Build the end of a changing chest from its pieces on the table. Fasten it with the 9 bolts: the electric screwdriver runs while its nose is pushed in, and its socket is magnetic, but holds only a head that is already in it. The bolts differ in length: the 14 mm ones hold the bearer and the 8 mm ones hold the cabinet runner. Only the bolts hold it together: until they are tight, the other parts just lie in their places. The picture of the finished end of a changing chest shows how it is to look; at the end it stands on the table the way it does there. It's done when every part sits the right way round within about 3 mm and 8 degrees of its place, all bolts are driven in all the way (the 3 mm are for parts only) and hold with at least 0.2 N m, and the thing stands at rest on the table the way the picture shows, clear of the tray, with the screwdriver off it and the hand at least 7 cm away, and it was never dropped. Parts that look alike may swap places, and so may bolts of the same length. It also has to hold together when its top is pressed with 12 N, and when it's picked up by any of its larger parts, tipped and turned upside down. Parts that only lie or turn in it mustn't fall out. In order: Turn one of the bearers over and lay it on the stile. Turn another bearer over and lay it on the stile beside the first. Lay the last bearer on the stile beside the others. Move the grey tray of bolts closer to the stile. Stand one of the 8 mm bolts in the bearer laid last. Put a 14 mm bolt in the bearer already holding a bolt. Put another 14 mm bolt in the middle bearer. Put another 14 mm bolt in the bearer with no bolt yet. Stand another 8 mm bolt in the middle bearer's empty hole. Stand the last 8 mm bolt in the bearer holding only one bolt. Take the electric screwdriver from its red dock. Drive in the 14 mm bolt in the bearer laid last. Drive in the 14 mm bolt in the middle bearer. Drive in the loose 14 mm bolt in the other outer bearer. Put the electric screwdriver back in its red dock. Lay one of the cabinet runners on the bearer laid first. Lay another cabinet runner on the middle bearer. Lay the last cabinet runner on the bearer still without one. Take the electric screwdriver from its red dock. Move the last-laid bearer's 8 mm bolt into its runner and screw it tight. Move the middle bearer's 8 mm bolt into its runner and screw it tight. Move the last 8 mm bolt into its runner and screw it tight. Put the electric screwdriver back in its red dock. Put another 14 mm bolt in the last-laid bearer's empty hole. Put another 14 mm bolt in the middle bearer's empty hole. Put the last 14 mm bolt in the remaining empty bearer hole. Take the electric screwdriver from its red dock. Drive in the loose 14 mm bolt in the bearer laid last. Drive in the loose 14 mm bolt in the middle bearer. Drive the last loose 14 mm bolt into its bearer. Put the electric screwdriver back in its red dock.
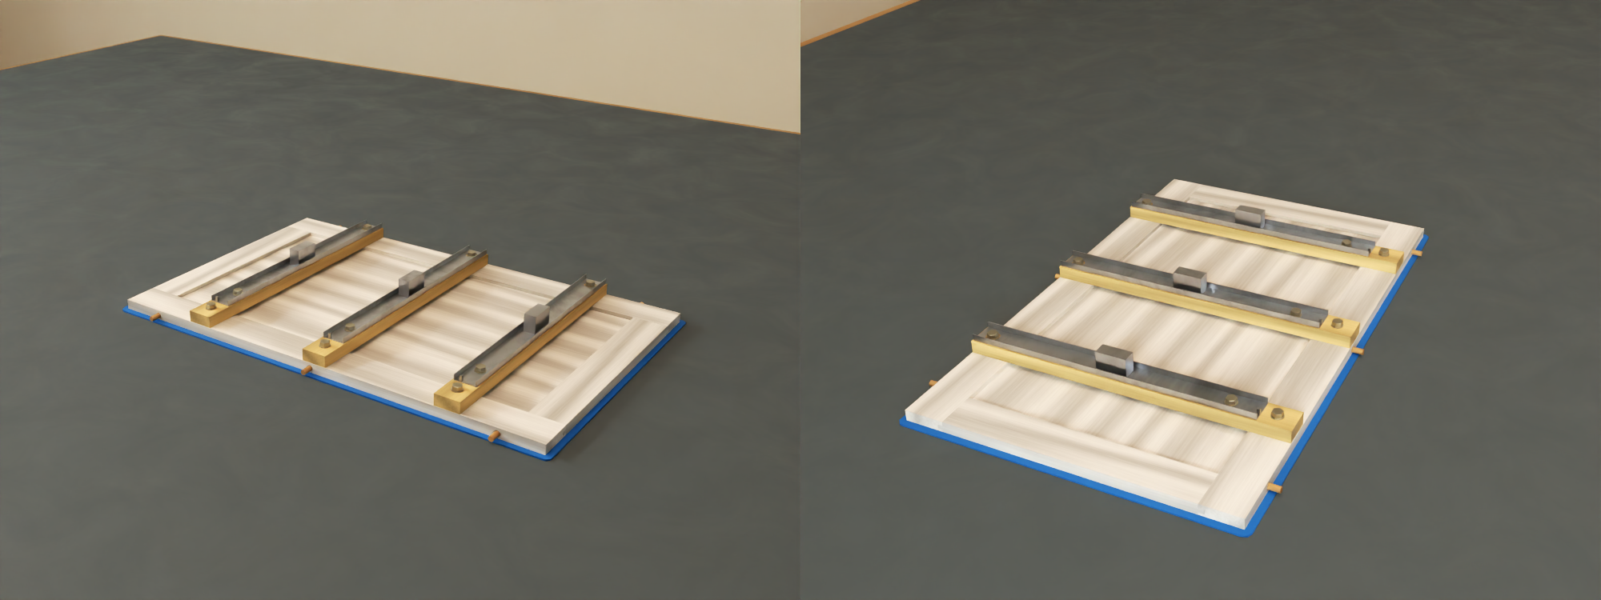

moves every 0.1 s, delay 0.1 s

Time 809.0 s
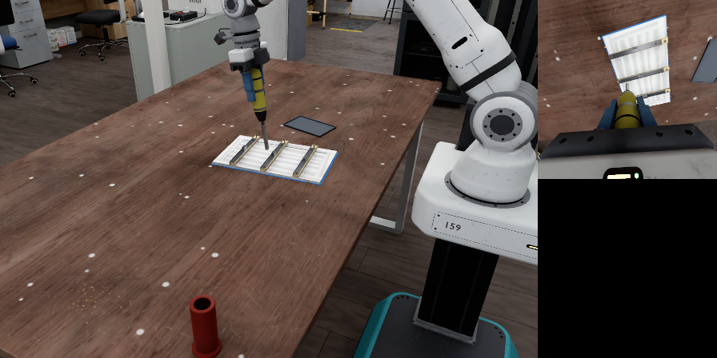C530 R492600527516598490553500585034e555506487

R500500500500501500500
hold
R501498500500500500500
hold
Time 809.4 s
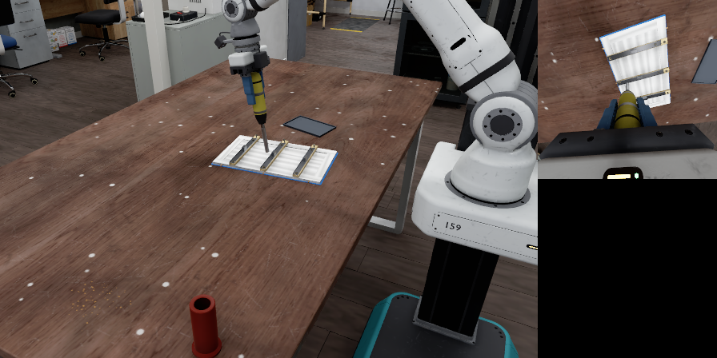C530 R492602528516598491554499584034e554507488

hold
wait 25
R499497503
R499493511
R499491525500501501500
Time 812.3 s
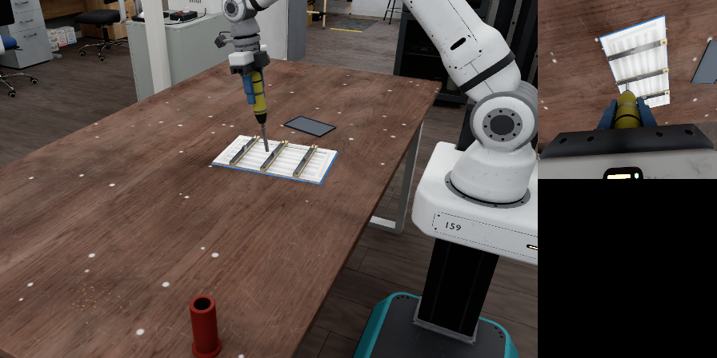C530 R492601528516598491554499584034e554507488

R498492540501501502500
R498496549501500502500
R498500553502500502500
R499504550502500502500
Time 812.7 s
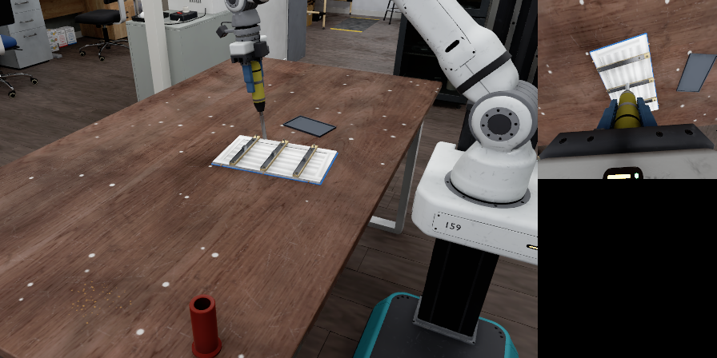C530 R491599545514599491554500584034e554512495

R499506543
R499508532501499501500
R499509520
R500507510
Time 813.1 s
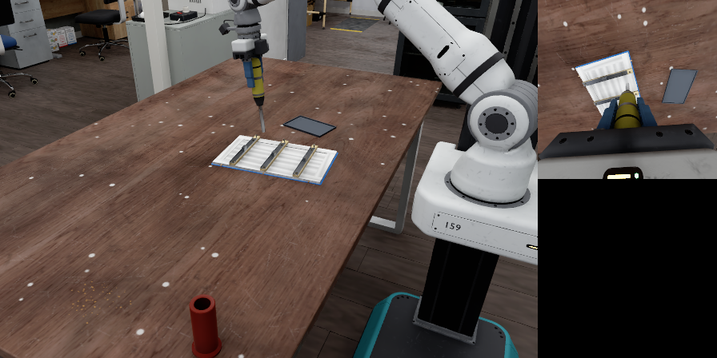C530 R490602561512599493554499584034e551521505

R501503504
hold
hold
R500499499
hold
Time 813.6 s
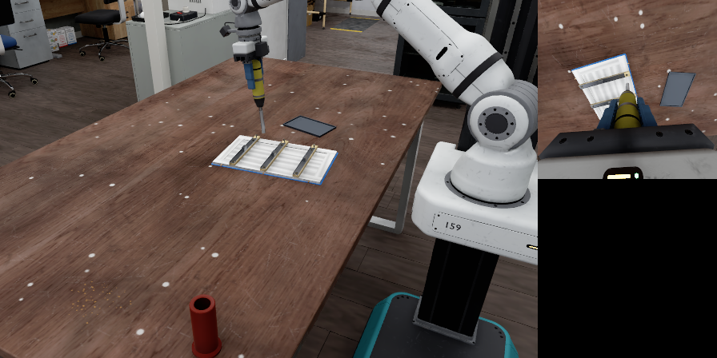C530 R491604563512599493554499584034e551524507

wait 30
R500500499
R500502499
R500502499
R500501500
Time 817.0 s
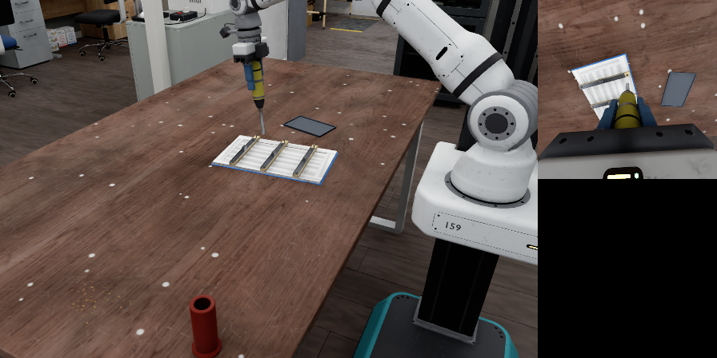C530 R490605563512599493554499584034e551524506

R500500500
R500500499
R500500499
R500501500
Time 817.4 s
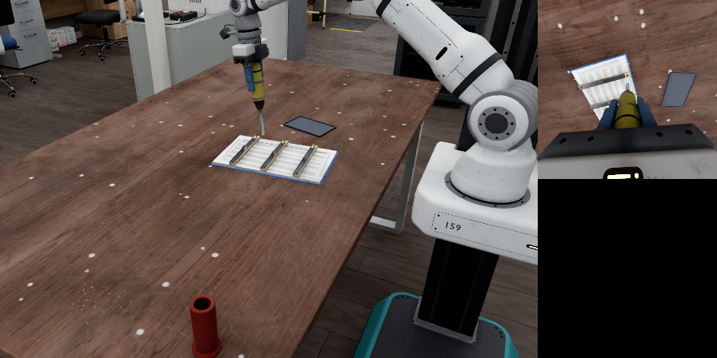C530 R490605562512599493554499584034e551524507

R501501501
R501501501
R501500500
R500501499
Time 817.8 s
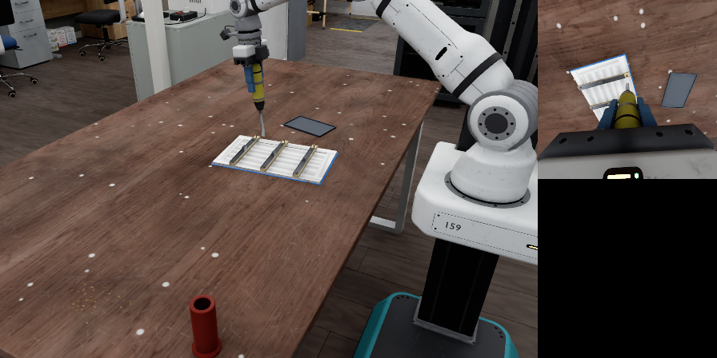C530 R491606563512599493554499584034e551524507

R500501499
R500501500
hold
R500500500
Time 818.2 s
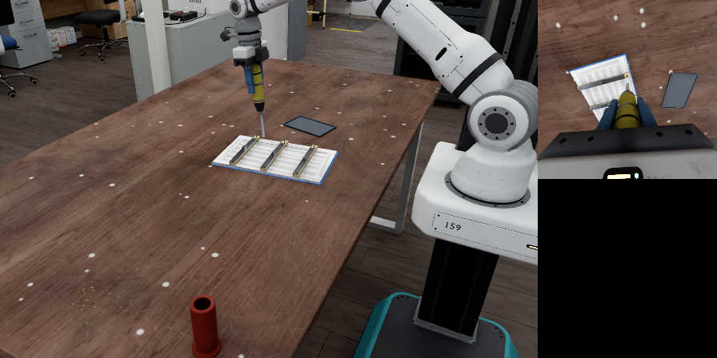C530 R491607563512599493554499584034e551524507

R500500500
R500501500
R500501500
hold
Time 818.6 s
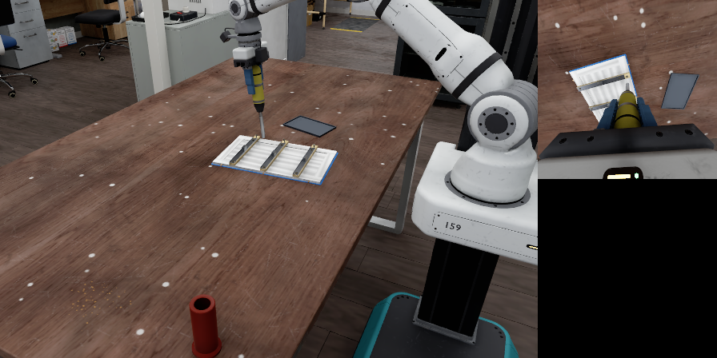C530 R490608563512599493554499584034e550525507

R499499499
hold
R499499500
hold
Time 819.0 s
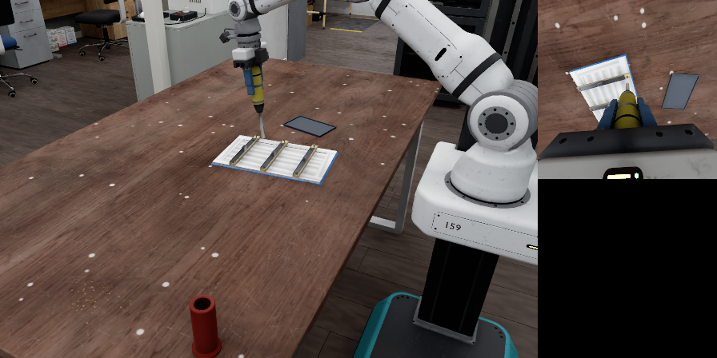C530 R490608563512599493554499584034e550525507

R501500500
hold
hold
R500498499
hold
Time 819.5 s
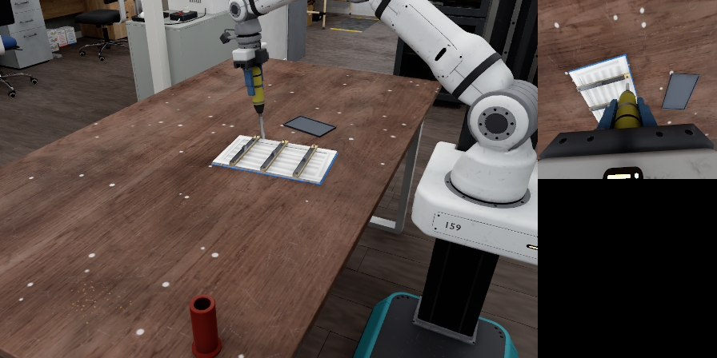C530 R490609563512599493554499584034e550525507

hold
R500499500
R500500500
hold
R500500500
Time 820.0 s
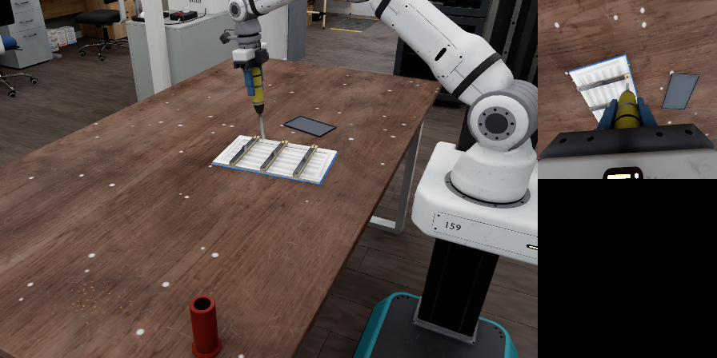C530 R490609563512599493554499584034e550525507

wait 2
R500499500
hold
R500499499
R500499499
hold
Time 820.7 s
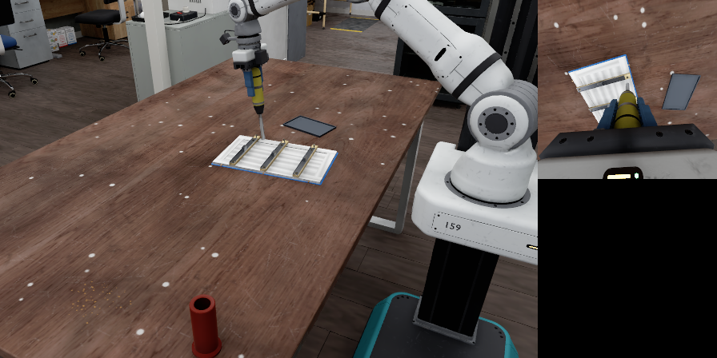C530 R490609563512599493554499584034e550525507

hold
R501499500
hold
R501499499
R500499499
hold
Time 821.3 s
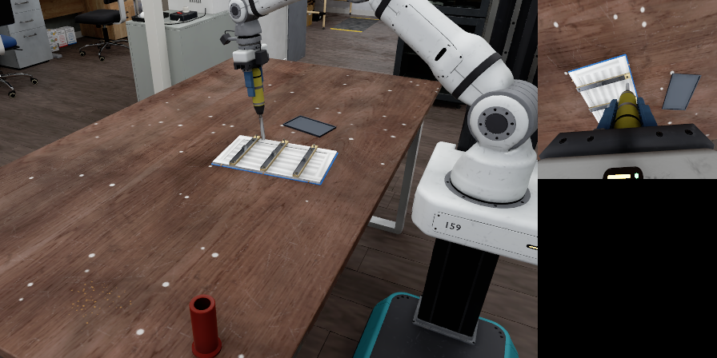C530 R490609563512599493554499584034e550525507

R500499500
hold
R500499500
R500500500
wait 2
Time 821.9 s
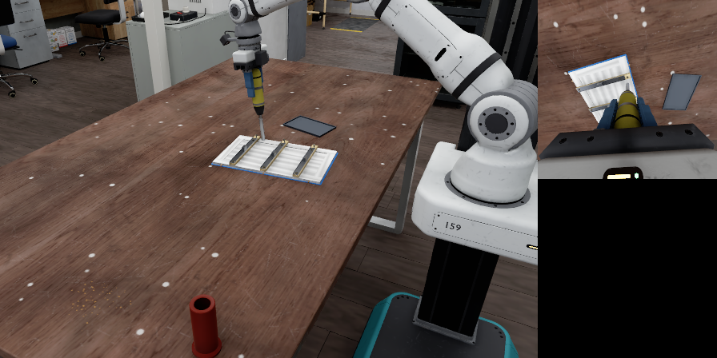C530 R490610563512599493554499584034e550525507

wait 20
R500497499
R500495499
hold
R501497500
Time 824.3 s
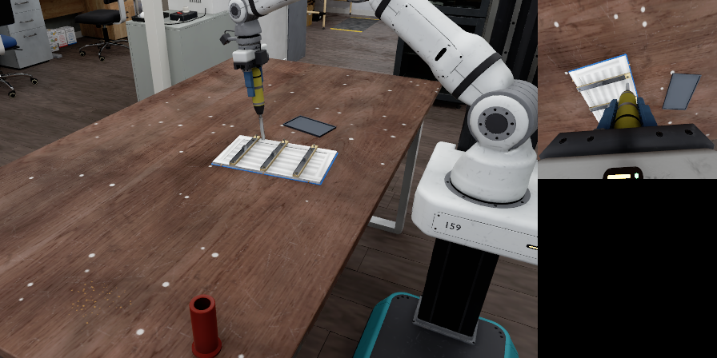C530 R490609562512599493554499584034e550525507

R501499501
R500500501
R500502500
R499502499
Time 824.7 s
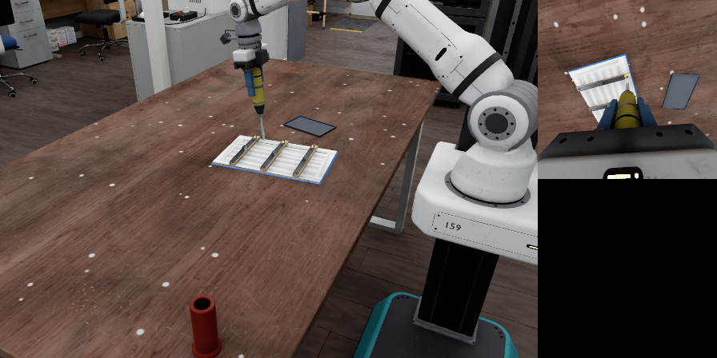C530 R490609563512599493554499584034e550525507

R500501499
R500501499
hold
hold
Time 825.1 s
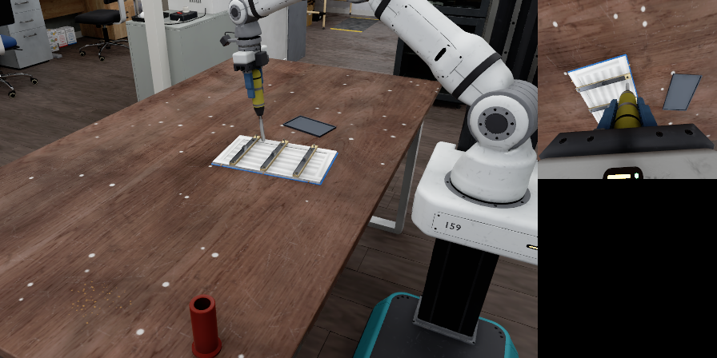C530 R490610562512599493554499584034e550525507

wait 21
R500497500
R500495500
R500495500
hold
R500500500
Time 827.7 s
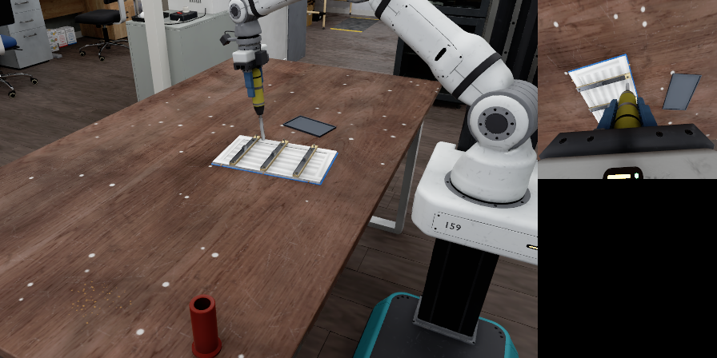C530 R490609562512599493554499584034e550525507

hold
R500501500
hold
R500501500
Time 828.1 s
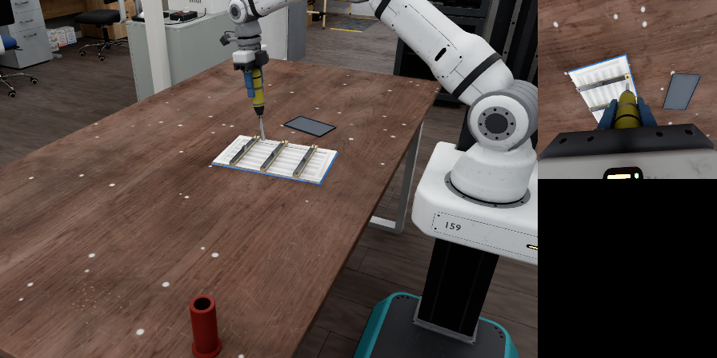C530 R490610562512599493554499584034e550525507

hold
R501500500
hold
hold
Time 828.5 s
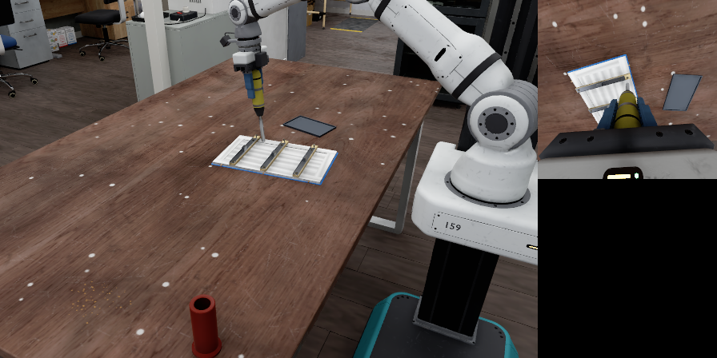C530 R490611563512599493554499584034e550526507

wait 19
R500497499
R500495500
R500495500
R500496500
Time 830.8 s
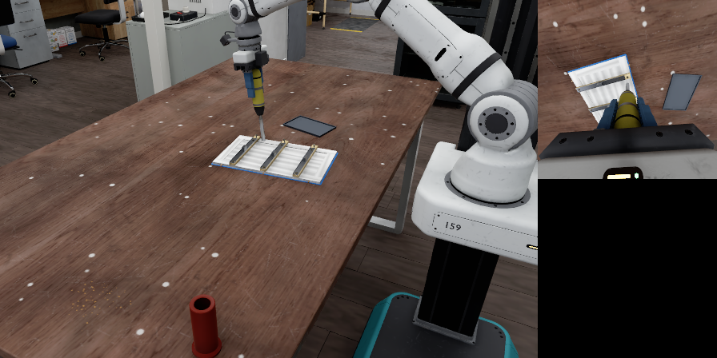C530 R490610563512599493554499584034e550525507

R499499499
R499500500
R500502500
R500502501
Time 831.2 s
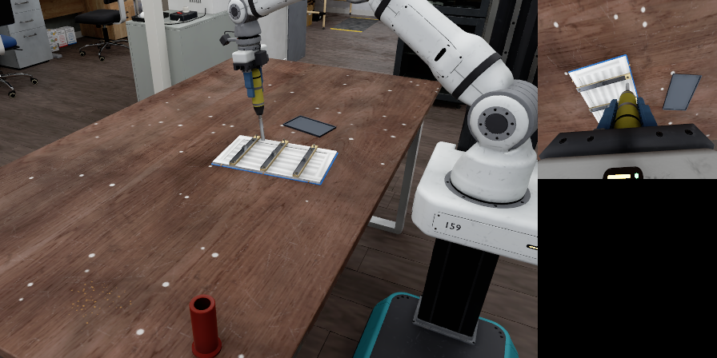C530 R490610563512599493554499584034e550525507

R500501500
R500500500
hold
hold
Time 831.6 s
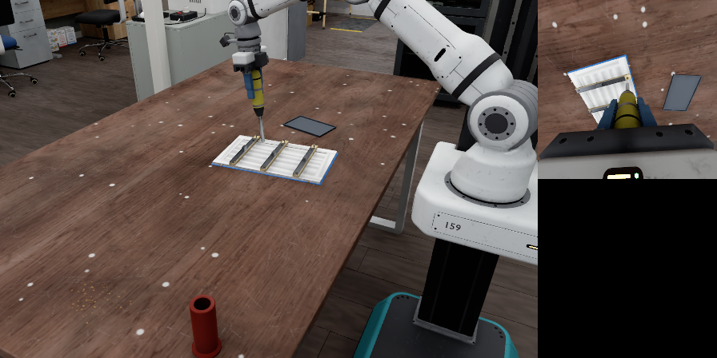C530 R490611563512599493554499584034e550526507

hold
R500499499
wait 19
R500494500
R500483501
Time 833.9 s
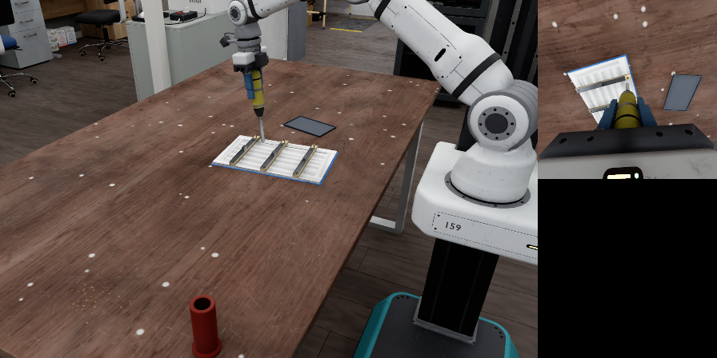C530 R490611562512599493554499584034e550526507

R501477501
R501483501
hold
hold
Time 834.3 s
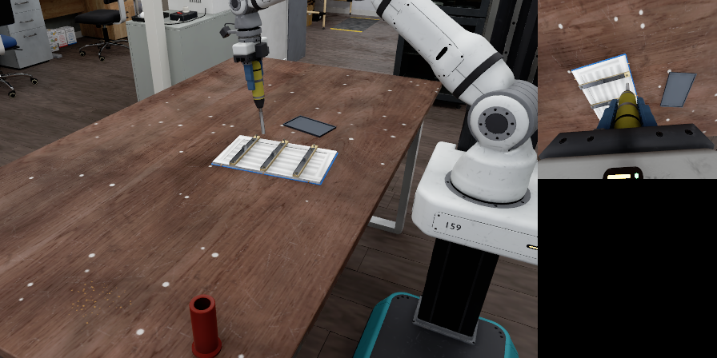C530 R490604563512599493554499584034e551524507

hold
hold
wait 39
R506495497
R514491494
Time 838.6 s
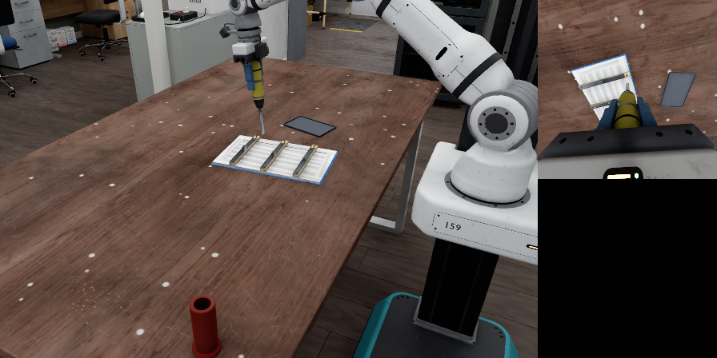C530 R490605563512599493554499584034e551524507

R526490489
R536493483
R539497483500500500500
R535500486
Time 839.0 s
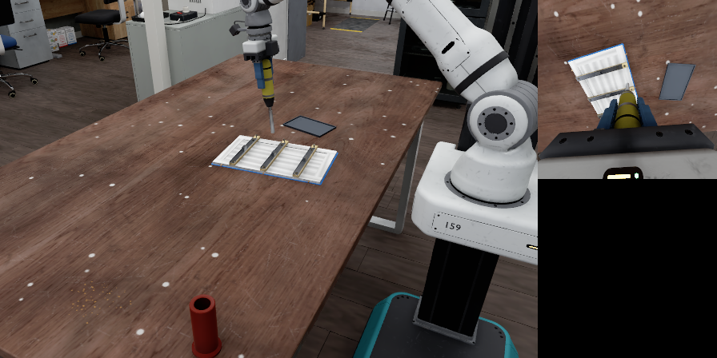C530 R500602559511599494554499584034e557514503

R526503491500500500500
R516505494
R509503496
R503501498
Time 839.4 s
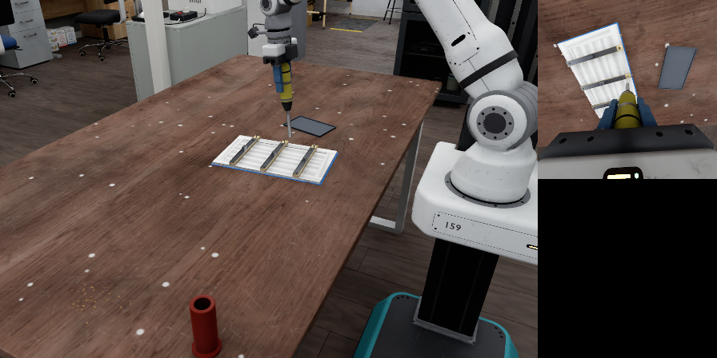C530 R511604554511599494554499584034e564506499

hold
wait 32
R501499500
R501501500
R501502500
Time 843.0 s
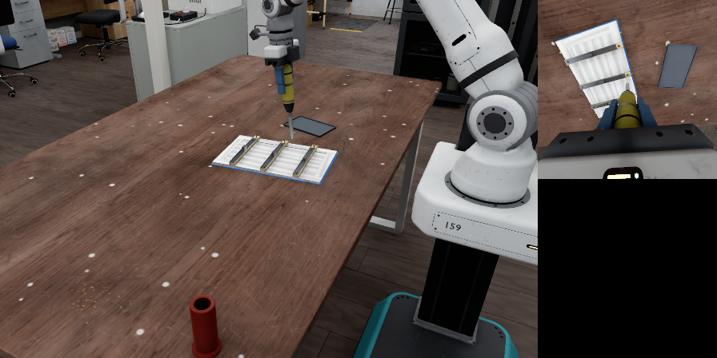C530 R512604554511599494554499584034e565506499

R501502499
R500501499
hold
R499500500
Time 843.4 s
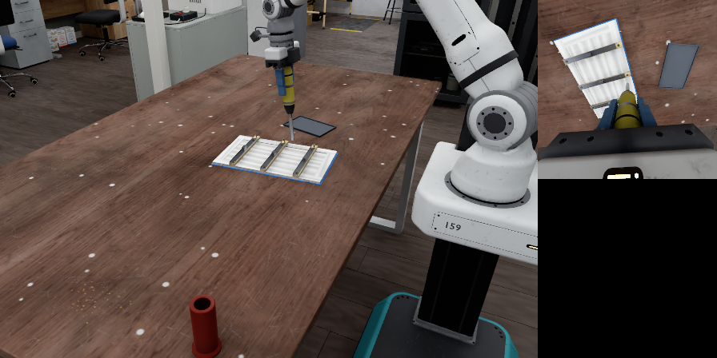C530 R512606554511599494554499584034e565506499

R500500500
R500500500
R501501500
R500501500
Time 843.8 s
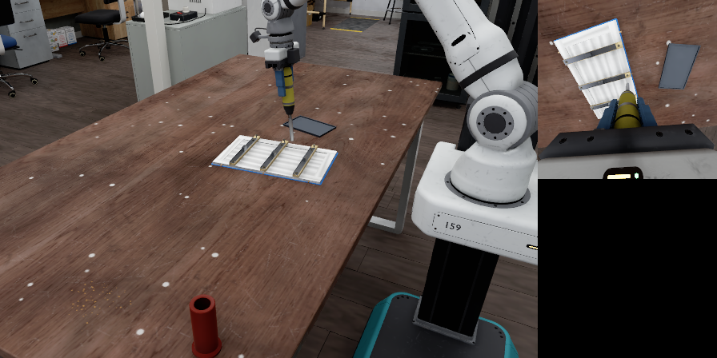C530 R512606554511599494554499584034e564506499

R500501500
R500500499
R500500499
R500500499
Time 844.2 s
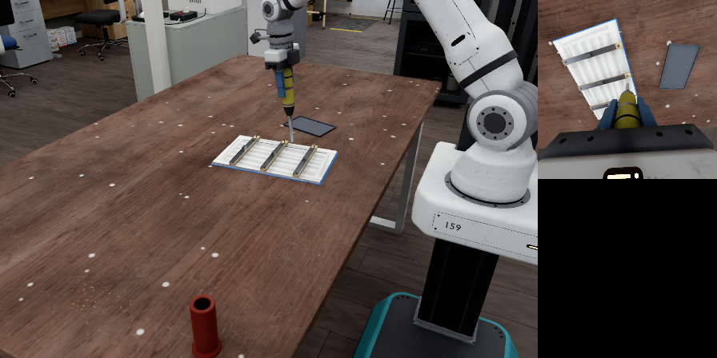C530 R512607554511599494554499584034e564507499

R501500500
R501500500
hold
R500500500
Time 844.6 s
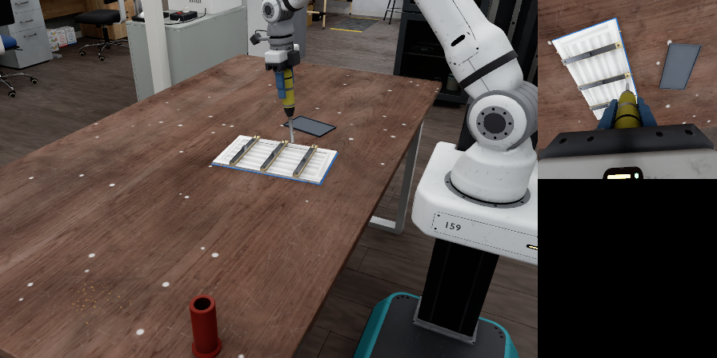C530 R512608554511599494554499584034e564507499

hold
R500500500
hold
R500500500
hold
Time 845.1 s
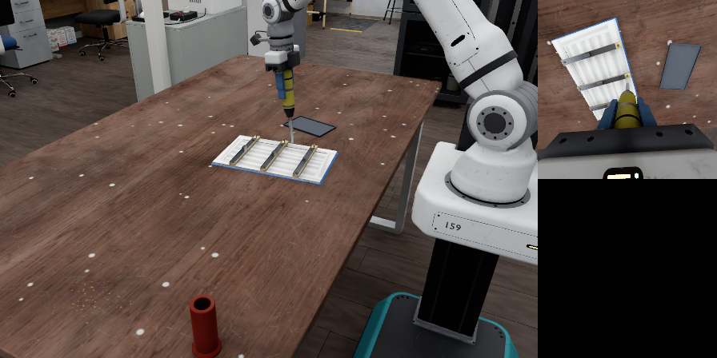C530 R512608554511599494554499584034e564507500

hold
R500499500
R500500500
hold
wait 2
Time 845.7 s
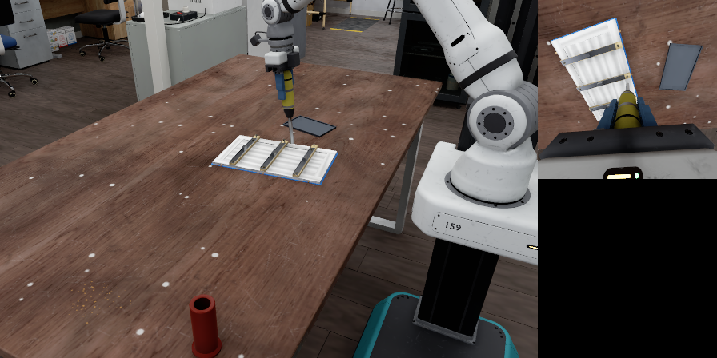C530 R512609554511599494554499584034e564507500

R500499500
hold
hold
R501500500
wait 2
R499499499
hold
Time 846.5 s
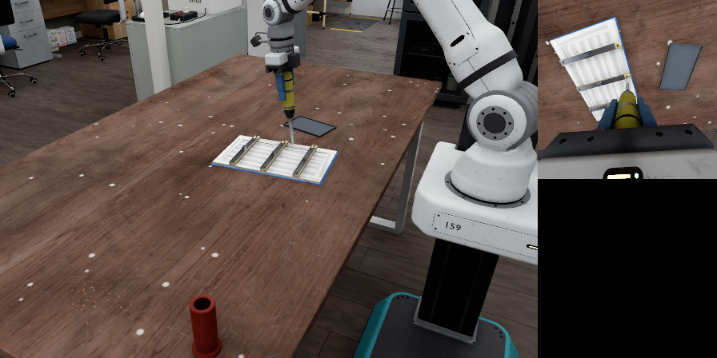C530 R512609554511599494554499584034e564507500

hold
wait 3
R500500499
hold
hold
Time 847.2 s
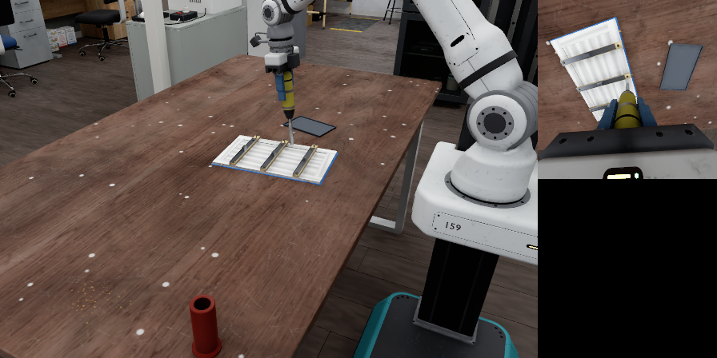C530 R512609554511599494554499584034e564507500

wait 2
R501499501
hold
R500499500
hold
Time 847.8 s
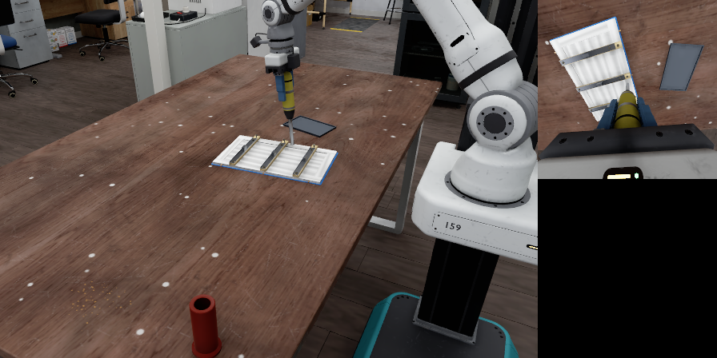C530 R512610554511599494554499584034e564507500

R500499500
hold
hold
hold
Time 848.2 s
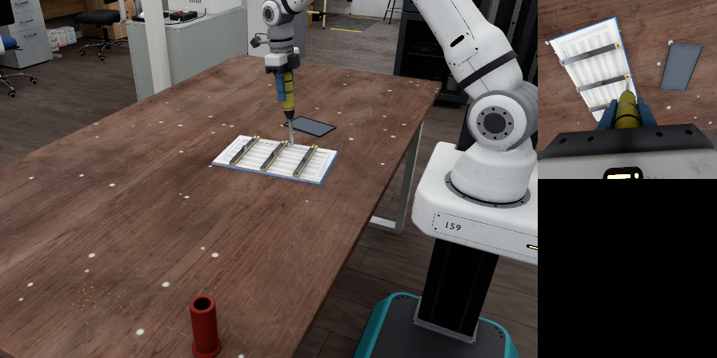C530 R512610554511599494554499584034e564507500

hold
hold
hold
R499499500
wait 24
R500496500
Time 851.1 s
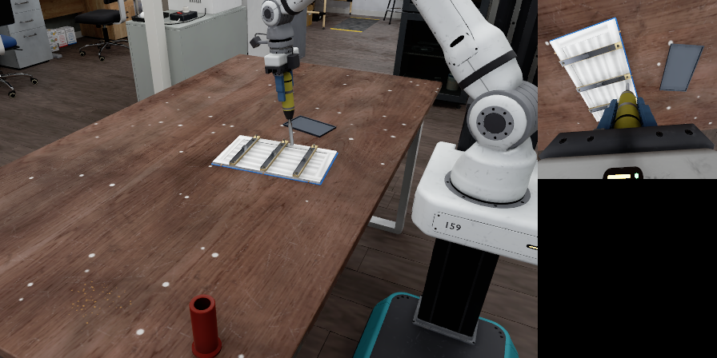C530 R512610554511599494554499584034e563508500

R500495500
R500495499
hold
R500500499
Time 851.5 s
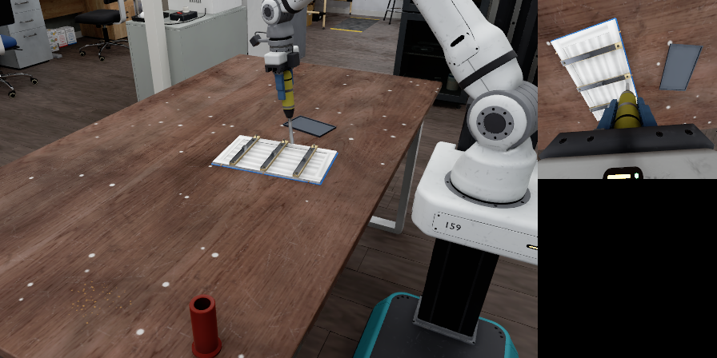C530 R512609554511599494554499584034e564507500

R501502500
R501503500
R501502500
R500501500
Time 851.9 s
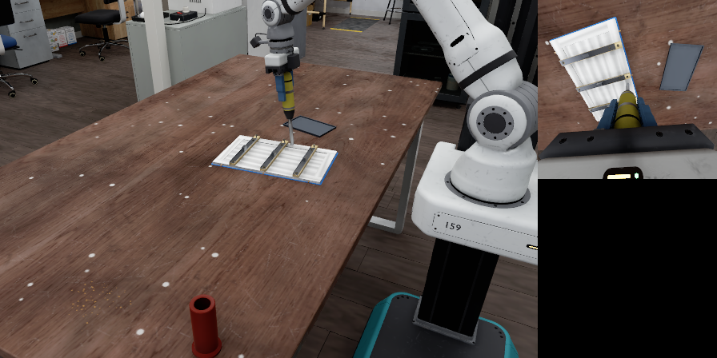C530 R512610554511599494554499584034e564507500

R500500500
R500500500
hold
hold
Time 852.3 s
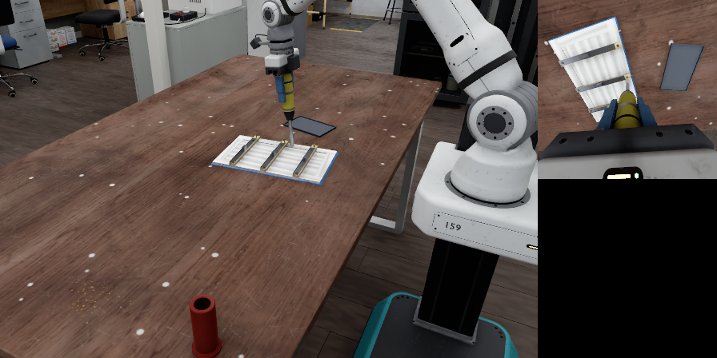C530 R512611554511599494554499584034e563508500

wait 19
R500498500
R500496500
R501495500
hold
hold
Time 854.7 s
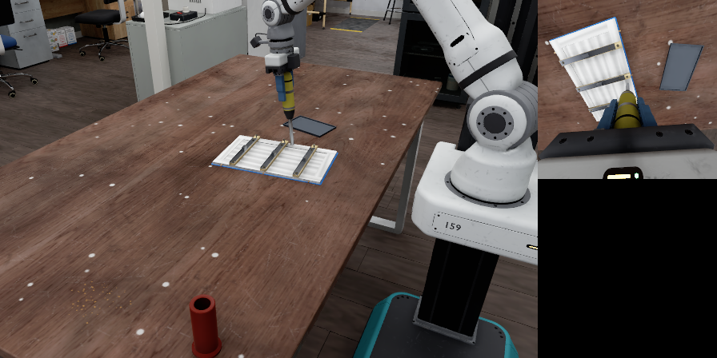C530 R512610554511599494554499584034e564507500

R499500499
R499501499
R500502499
R501501500
R501501500
